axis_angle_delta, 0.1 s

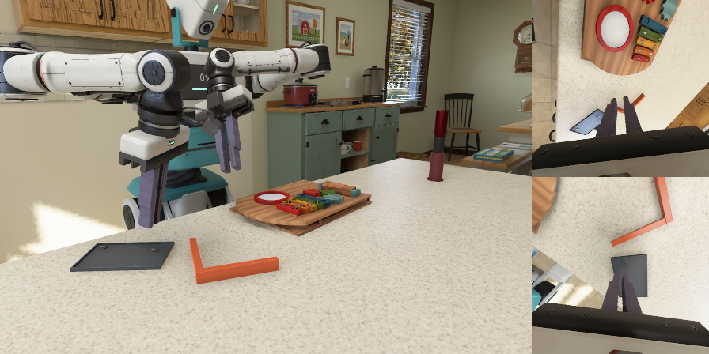R 457 -328 67, -27 -8 -96, 54 -84 -8, 8. L 444 -138 132, 49 -27 -83, 82 46 34, 15. Base. Camera 1026 -543 283, -73 63 -25, 66 75 -2

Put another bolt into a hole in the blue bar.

right position: -0.2 -0.1 -1.3; rotation: -0.35 0.09 -0.93 12.4; gripper: 0.9
left position: 0.0 0.0 0.0; gripper: 1.6
base: 0.0 0.0 0.0
